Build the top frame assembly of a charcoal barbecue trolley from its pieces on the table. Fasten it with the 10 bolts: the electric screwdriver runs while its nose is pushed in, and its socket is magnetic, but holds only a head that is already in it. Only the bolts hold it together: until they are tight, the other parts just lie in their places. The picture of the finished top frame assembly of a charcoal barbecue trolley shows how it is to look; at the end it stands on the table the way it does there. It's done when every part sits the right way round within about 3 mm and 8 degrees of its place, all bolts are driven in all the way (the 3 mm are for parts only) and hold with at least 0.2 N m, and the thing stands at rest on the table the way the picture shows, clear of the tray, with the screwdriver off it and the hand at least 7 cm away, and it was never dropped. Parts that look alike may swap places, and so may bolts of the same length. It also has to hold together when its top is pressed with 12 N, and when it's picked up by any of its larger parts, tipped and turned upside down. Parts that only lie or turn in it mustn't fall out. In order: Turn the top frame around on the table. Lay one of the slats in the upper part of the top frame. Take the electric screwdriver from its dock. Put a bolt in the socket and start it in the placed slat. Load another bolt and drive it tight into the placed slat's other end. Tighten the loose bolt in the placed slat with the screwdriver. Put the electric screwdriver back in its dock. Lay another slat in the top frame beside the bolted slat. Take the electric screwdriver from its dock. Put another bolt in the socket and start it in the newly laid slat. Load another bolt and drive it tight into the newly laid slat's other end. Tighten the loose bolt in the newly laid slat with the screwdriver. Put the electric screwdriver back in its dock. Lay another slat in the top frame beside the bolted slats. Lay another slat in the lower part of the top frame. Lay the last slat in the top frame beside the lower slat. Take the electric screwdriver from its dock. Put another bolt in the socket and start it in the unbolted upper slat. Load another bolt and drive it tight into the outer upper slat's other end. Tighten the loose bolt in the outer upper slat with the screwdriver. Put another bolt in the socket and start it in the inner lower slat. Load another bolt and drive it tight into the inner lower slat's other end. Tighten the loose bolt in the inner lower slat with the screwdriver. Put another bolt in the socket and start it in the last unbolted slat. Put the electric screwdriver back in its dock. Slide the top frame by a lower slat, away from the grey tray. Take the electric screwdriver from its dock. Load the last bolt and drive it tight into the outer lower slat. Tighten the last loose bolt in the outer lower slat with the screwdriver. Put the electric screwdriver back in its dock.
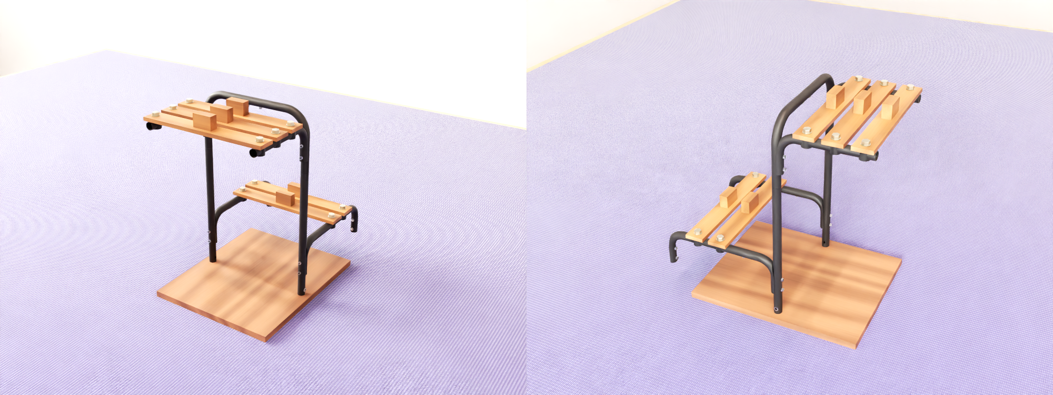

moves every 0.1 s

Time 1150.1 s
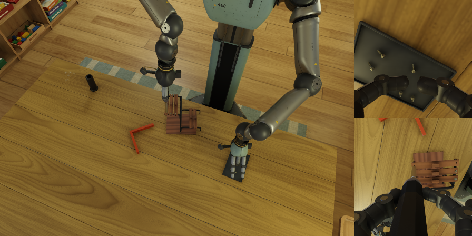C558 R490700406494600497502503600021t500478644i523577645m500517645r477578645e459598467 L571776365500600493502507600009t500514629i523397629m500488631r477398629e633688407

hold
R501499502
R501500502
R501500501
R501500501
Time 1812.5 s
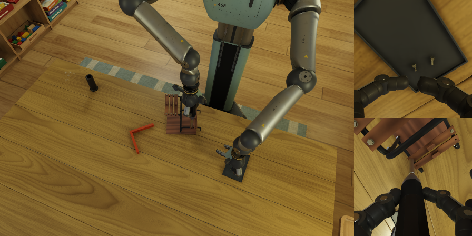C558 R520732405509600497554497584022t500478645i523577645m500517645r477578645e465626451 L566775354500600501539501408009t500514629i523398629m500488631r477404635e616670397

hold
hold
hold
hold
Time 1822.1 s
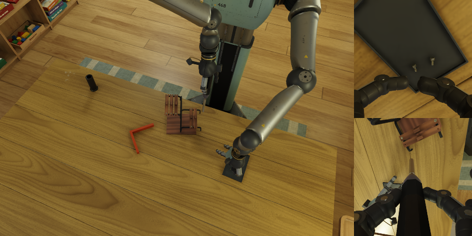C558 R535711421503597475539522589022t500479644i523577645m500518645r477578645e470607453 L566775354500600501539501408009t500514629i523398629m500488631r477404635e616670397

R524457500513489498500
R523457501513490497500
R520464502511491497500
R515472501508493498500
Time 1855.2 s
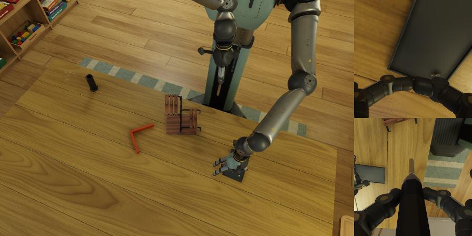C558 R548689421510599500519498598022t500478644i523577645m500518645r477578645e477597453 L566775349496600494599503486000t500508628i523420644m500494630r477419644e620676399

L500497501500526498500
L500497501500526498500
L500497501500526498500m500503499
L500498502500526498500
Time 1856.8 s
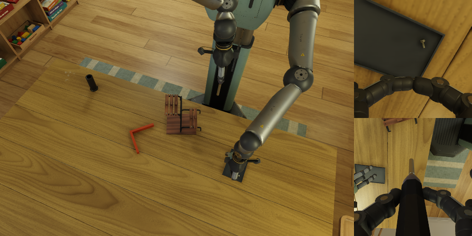C558 R548689421510599500519498598022t500478644i523577645m500518645r477578645e477597453 L566773349499600500487500401000t500508628i523420644m500494630r477419644e612667396

L500498502500507500500
L501498502500503500500t500497497
hold
hold
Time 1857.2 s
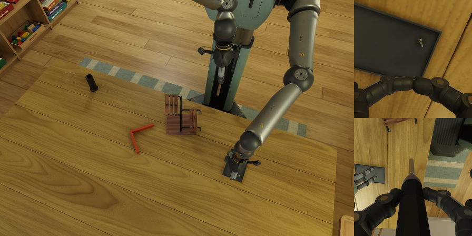C558 R548689421510599500519498598022t500478644i523577645m500518645r477578645e477597453 L566773349499600501480500402000t500508628i523420644m500494630r477419644e612667396

L500499502
hold
Lm500502500
hold
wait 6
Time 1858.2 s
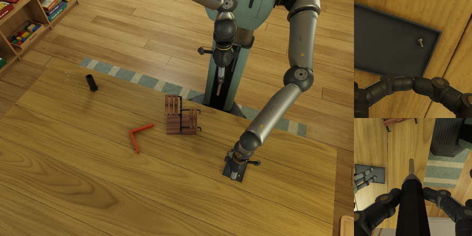C558 R548689421510599500519498598022t500478644i523577645m500518645r477578645e477597453 L566773349499600501480500402000t500508628i523420644m500494630r477419644e612667396

L500498502
L500497504500500501500e499497499
L499496506500500502500
L499495508501500504500
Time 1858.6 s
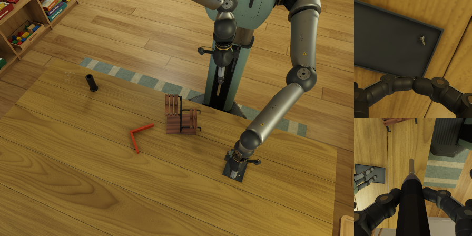C558 R548689421510599500519498598022t500478644i523577645m500518645r477578645e477597453 L566772350497600501480500402000t500508628i523420644m500494630r477419644e614665395

L499495510501500506500
L498493512501500507500
L498491514502500508500
L497490514502500509500t500496497m500503499
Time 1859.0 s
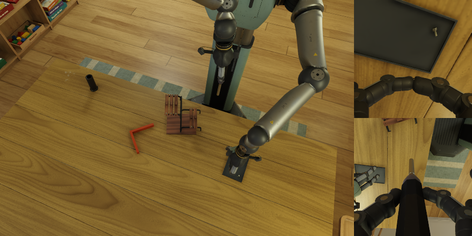C558 R548689421510599500519498598022t500478644i523577645m500518645r477578645e477597453 L565770354488599503480500402000t500508628i523420644m500494630r477419644e624665394

L498491515502500509500
L497492516502500509500
L497492515502500509500
L497491515502500509500
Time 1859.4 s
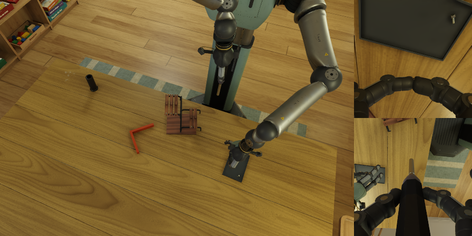C558 R548689421510599500519498598022t500478644i523577645m500518645r477578645e477597453 L563766361474596505480500402000t500508628i523420644m500494630r477419644e636666395

L497491515502500509500
L497491515502500509500
L497491515502500509500
L497491515502500509500
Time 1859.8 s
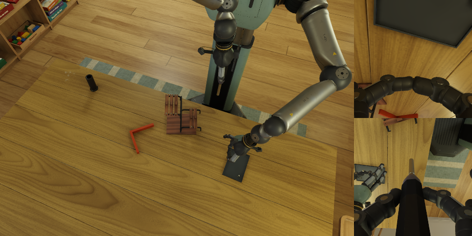C558 R548689421510599500519498598022t500478644i523577645m500518645r477578645e477597453 L562763367461592508480500402000t500508628i523420644m500494630r477419644e646667398

L497490514502500509500
L497491514502500509500
L497491514502500509500
L497491516502500509500
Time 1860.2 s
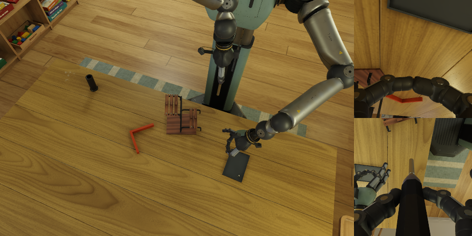C558 R548689421510599500519498598022t500478644i523577645m500518645r477578645e477597453 L560759372450586511481501402000t500508628i523420644m500494630r477419644e654668401

L497492515502500509500
L497492515502500509500
L497492515502500509500
L497492515502500509500
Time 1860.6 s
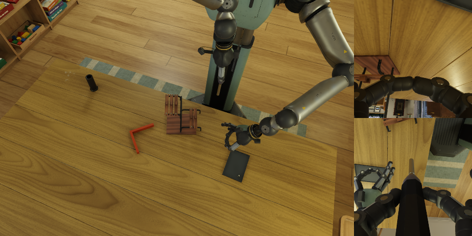C558 R548689421510599500519498598022t500478644i523577645m500518645r477578645e477597453 L559756379439578513481501402000t500508628i523420644m500494630r477419644e661669405

L497492515502500509500
L497493515501501509500
L497493514501500509500
L496491514502500509500
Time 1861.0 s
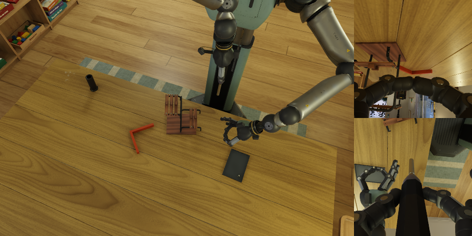C558 R548689421510599500519498598022t500478644i523577645m500518645r477578645e477597453 L557753384429569515480501402000t500508628i523420644m500494630r477419644e667671409

L497491515502500509500
L497491515502500510500
L497492514502500509500
L497493515502500509500t500498500m500505497
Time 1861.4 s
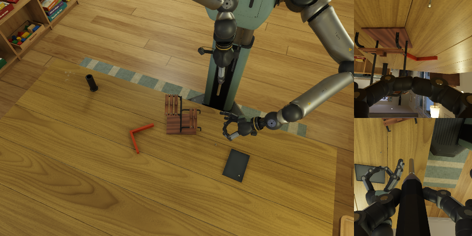C558 R548689421510599500519498598022t500478644i523577645m500518645r477578645e477597453 L556749390420558517480501402000t500507627i523420644m500494630r477419644e672672413

L496493515502500509500
L500500498499500498500
L501502492
hold
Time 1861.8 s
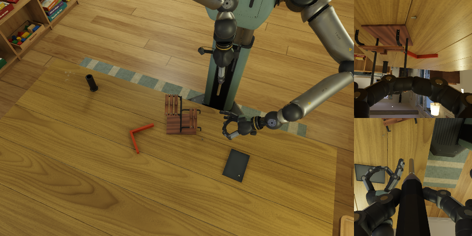C558 R548689421510599500519498598022t500478644i523577645m500518645r477578645e477597453 L556749390420558516480501402000t500507627i523420644m500495630r477419644e672672413

hold
hold
hold
hold
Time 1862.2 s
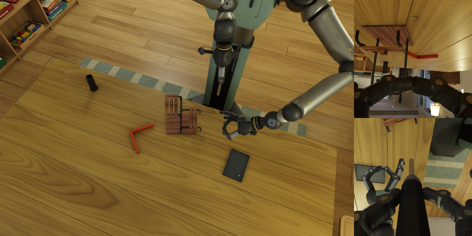C558 R549689421510599500519498598022t500478644i523577645m500518645r477578645e477597453 L556749390420558516480501402000t500507627i523420644m500495630r477419644e672672414

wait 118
Rt500519493
hold
hold
hold
hold
hold
hold
hold
hold
hold
hold
hold
hold
hold
hold
hold
hold
hold
hold
hold
hold
hold
hold
hold
hold
hold
hold
hold
hold
hold
R498498502
R494499502 L498500502500500497500
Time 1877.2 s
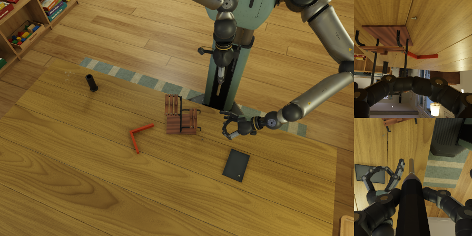C558 R548689421510599500519498598022t500478644i523577645m500518645r477578645e477597453 L556749390421559516480501402000t500507627i523420644m500495630r477419644e672672413

R487499501500499500500 L495502502499500494500t500499500i500499500m500503498
R476499501500498500500 L491504503497500489500t500498500i500499499m500504498r500499499
R465499500500498500500 L488506505496500484500i500499499
R456499501500497500500 L485508505496500479500t500499500i500494497m500502499r500494497
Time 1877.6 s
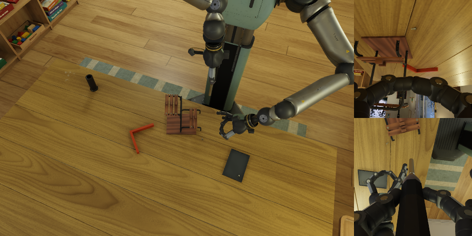C558 R537689420510599501517498599022t500478644i523577645m500518645r477578645e470598457 L552752391433573514480501402000t500507628i523419643m500495630r477419643e667672410

R451499502500497500500 L483510505495500476500t500502501i500487492m500499500r500485491
R450498502500497500500 L483510505494500474500t500506501i500483489m500495500r500486491
R451497502499497500500e475499526 L483510505494500474500t500503501i500485489m500498500r500487491
R452498501499497501500 L483510505495500474500t500505500m500496500r500491493
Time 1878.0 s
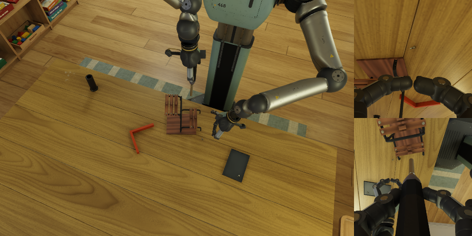C558 R515689420511599501512498599022t500478644i523577645m500518645r477578645e457599469 L546757392464593508480500402001t500510629i523401632m500492630r477402633e646672400

R452499501500497501500 L483510504495500475500t500502500i500495496m500498500r500493495
R451499501500497500500 L484509504495500477500t500504500m500496500
R450499501500497500500 L486508504495500480500e431489498
R452499502500497501500 L490506504496500486500t500502500
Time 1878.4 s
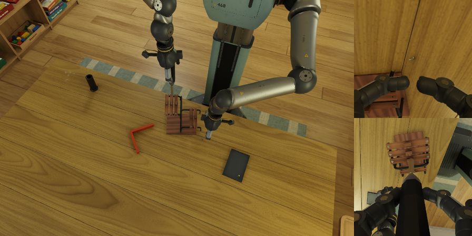C558 R493689420511599501507498600022t500478644i523577645m500518645r477578645e448600479 L540761393494600501480500402008t500514629i523398629m500488630r477397629e616669396

R454498501500497501500e490501517 L495503504498500491500e466491502
R460498500500497501500 L500501503
R466498500500497501500
R475499500
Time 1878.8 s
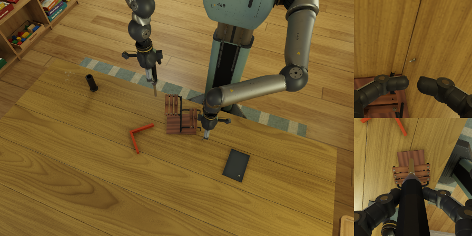C558 R476689420510599502503498600022t500478644i523577645m500517645r477578645e443601486 L539762394500600500480500402009t500514629i523398629m500488630r477397629e607666397

R485499500499499501500
R493499501
R499498501
hold
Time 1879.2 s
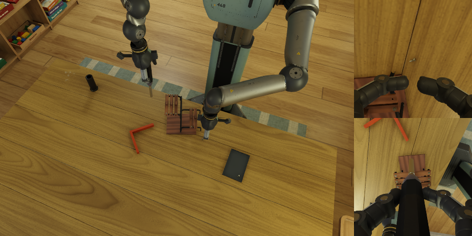C558 R473690420510600501502499600022t500478644i523577645m500517645r477578645e442602488 L539762394500600500480500402009t500514629i523398629m500488630r477397629e607666397

hold
hold
hold
hold
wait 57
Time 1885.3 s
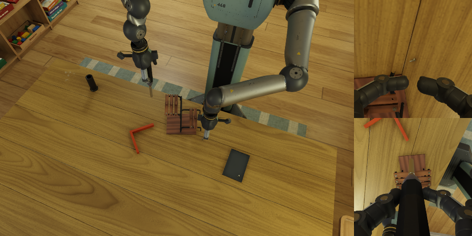C558 R473690420509600501502499600022t500478644i523577645m500517645r477578645e442602488 L539762394500600500480500402009t500514629i523398629m500488630r477397629e607666397

L501499500499499500500
L502499500499496500500e497497499
L503499499500492500500e498493498
L504499498500486500500e498490497
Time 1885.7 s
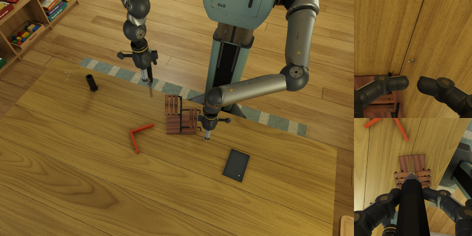C558 R473689420509600501502499600022t500478644i523577645m500517645r477578645e442602488 L539762393500600500489500401009t500514629i523398629m500488630r477397629e607665396

L505499496500480500500e499489497
L506498495500476500500e501491497
L507497495500473500500e502492497
L507496494500472500500
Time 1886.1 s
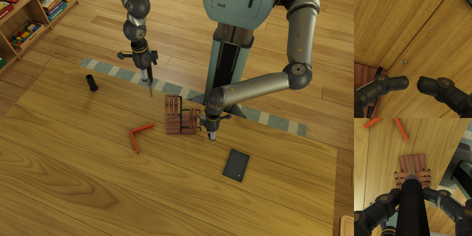C558 R473690420509600501502499600022t500478644i523577645m500517645r477578645e442602488 L541761391500600500526499403009t500514629i523398629m500488630r477397629e608661395

L507497494500472500500
L507498495500473500500e504500499
L506498496500473501500e502495498
L504498496500473501500
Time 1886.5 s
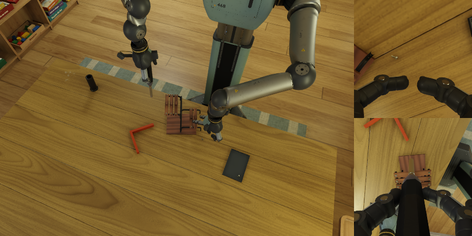C558 R473689420509600501502499600022t500478644i523577645m500517645r477578645e442602488 L543761389500600500563500422009t500514629i523398629m500488630r477397629e610660394

R501498501 L503500498500473501500
L501502500500473502500
L499503502499473503500
L498503503499473503500
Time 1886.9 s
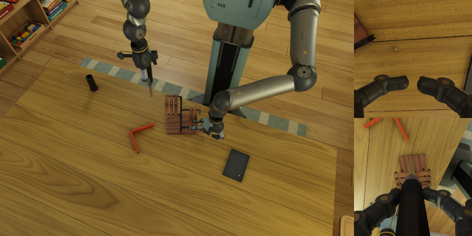C558 R473690420509600501502499600022t500478644i523577645m500517645r477578645e442602488 L543762389497600499589502454009t500514629i523398629m500488630r477397629e613664395

L498504503500473503500
L497504503500473503500
L497504503500473503500e502508503
L497503503501473504500
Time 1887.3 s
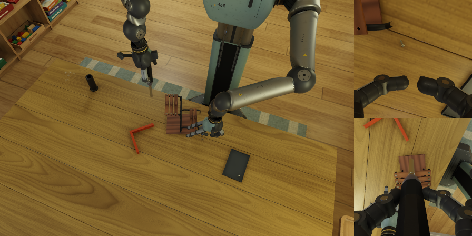C558 R473689420509600501502499600022t500478644i523577645m500517645r477578645e442602488 L541764390494600497600506492009t500514629i523398629m500488630r477397629e615668396

L498503503501473504500
L498504504501473504500
L498505505501476503500
L497507505501481503500
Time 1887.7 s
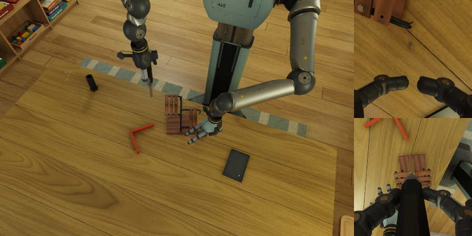C558 R473689420509600501502499600022t500478644i523577645m500517645r477578645e442602488 L539766391490599496595511530009t500514629i523398629m500488630r477397629e617673398

L496509505501487502500
L495512506500493501500
L494513507500497501500
L495513507
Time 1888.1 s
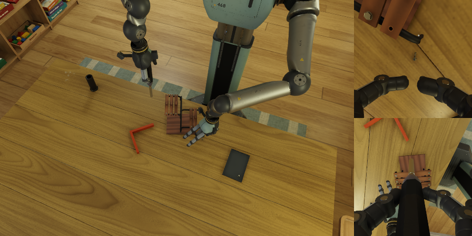C558 R473689420509600501502499600022t500478644i523577645m500517645r477578645e442602488 L537772393489599496591512539009t500514629i523398629m500488630r477397629e615677400

L496510505
L497507504
L499504503
L500501502
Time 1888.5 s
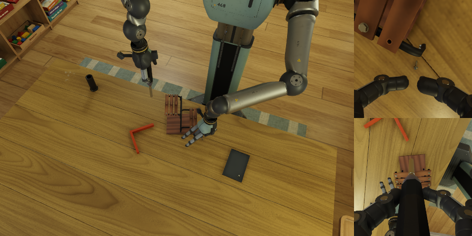C558 R473689420509600501502499600022t500478644i523577645m500517645r477578645e442602488 L535775395489599496591512539009t500514629i523398629m500488630r477397629e613679401

hold
hold
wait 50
L501503501
L501507502500501500500
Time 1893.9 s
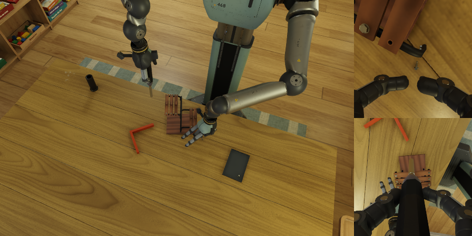C558 R473689420509600501502499600022t500478644i523577645m500517645r477578645e442602488 L535775395489599496591512539009t500514629i523398629m500488630r477397629e613679401

L500511503500502500500
L500513503500502500500
L501513503e494503502
L501511502499501500500
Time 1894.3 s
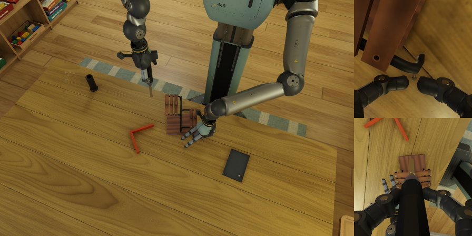C558 R473690420509600501502499600022t500478644i523577645m500517645r477578645e442602488 L535781396489599496592512537009t500514629i523398629m500488630r477397629e612681403

L501507500
L502504500
L502502500
hold
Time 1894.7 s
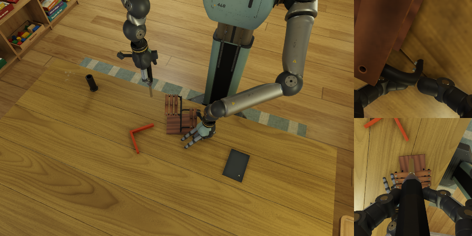C558 R473689420509600501502499600022t500478644i523577645m500517645r477578645e442602488 L535784396489599495592512536009t500514629i523398629m500488630r477397629e611681403

L501500501
hold
hold
hold
hold
Lt500500501
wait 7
Lt500501500
hold
hold
Lt500501501
hold
hold
hold
hold
hold
hold
L501501500
L501502500
hold
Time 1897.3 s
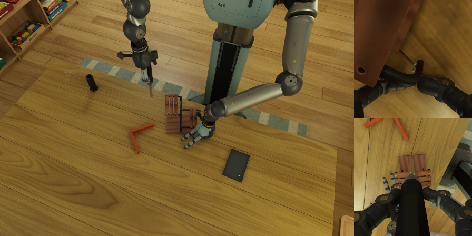C558 R473689420509600501502499600022t500478644i523577645m500517645r477578645e442602488 L535784396489599495592512536009t500514628i523398629m500488630r477397629e611682403

L501503500
hold
Lt500501502
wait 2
Lt500502503
hold
Le503513508
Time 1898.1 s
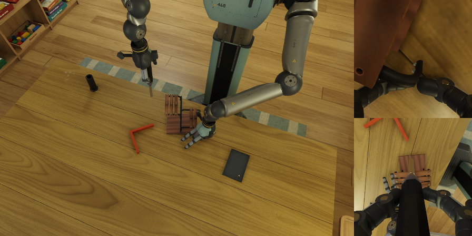C558 R473689420509600501502499600022t500478644i523577645m500517645r477578645e442602488 L535784396489599495592512536009t500514628i523398629m500488630r477397629e611682403

hold
L501503501t500502503
hold
Lt500502504
Lt500500502m500502500
Lt500499500i500501501m500503499r500502501
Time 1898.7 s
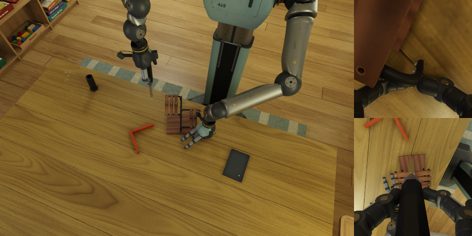C558 R473689420509600501502499600022t500478644i523577645m500517645r477578645e442602488 L535784396489599495592511536007t500513628i523398629m500488630r477397629e612685405

L500504501t500498499i500505504m500505498r500505504
L500505501t500498499i500506505m500505497r500506505
Lt500498500i500506505r500506505
L500504501i500506505m500502499r500506505
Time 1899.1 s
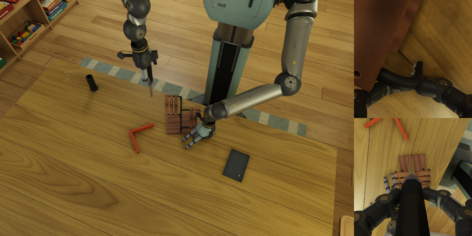C558 R473689420509600501502499600022t500478644i523577645m500517645r477578645e442602488 L535785396490599495592511536000t500511626i523404634m500493628r477404635e612685405

Li500506505r500507505
Lt500499502i500506505r500507504
L499504501i500503502m500501500r500507504
Lt500499502i500502501r500507504
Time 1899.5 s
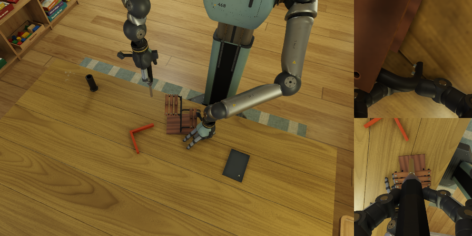C558 R473689420509600501502499600022t500478644i523577645m500517645r477578645e442602488 L535785396490599495592511536000t500510625i523409639m500494628r477411639e611685406

L500504501i500502501r500507504
Lt500499502i500503502m500501500r500507504
Li500504503r500507504
Lm500502500
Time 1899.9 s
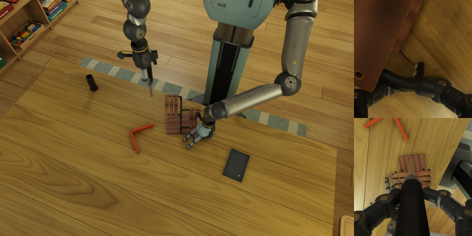C558 R473689420509600501502499600022t500478644i523577645m500517645r477578645e442602488 L535785396489599495592512536000t500510626i523411640m500494628r477414641e612685405

Li500501501
Lt500499501i500499499
Lt500498501
hold
hold
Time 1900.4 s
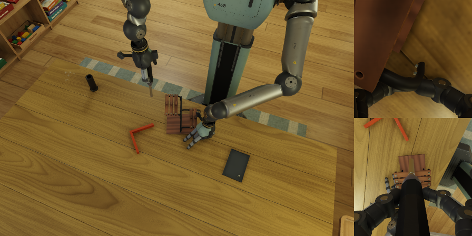C558 R473689420509600501502499600022t500478644i523577645m500517645r477578645e442602488 L534785396488599495592513536000t500510626i523413641m500494628r477414641e612685405

Lm500502499
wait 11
L502504501
L502502501
L502498500
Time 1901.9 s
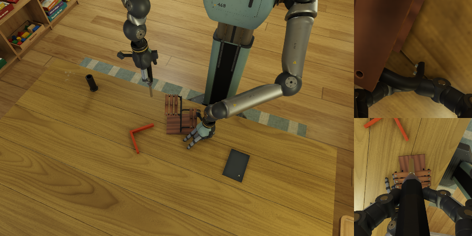C558 R473689420509600501502499600022t500478644i523577645m500517645r477578645e442602488 L534784396488599495592513536000t500509626i523413641m500494628r477415641e612685405

L503492499
L504486498t500498500i500497498m500503499
L506482496r500503501
R502498501500500500500 L508481494
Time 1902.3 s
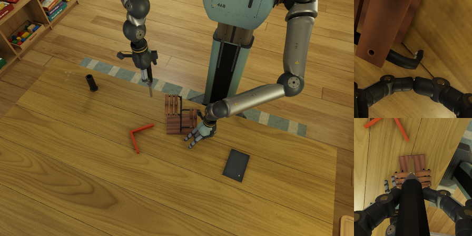C558 R473689420509600501502499600022t500478644i523577645m500517645r477578645e442602488 L536780394489599495592512536000t500509627i523414642m500494629r477419644e614683404

R502498501 L510482493t500498499m500504498
L510482492500501500500
L510483492500503500500
L510485493500507499500t500497499
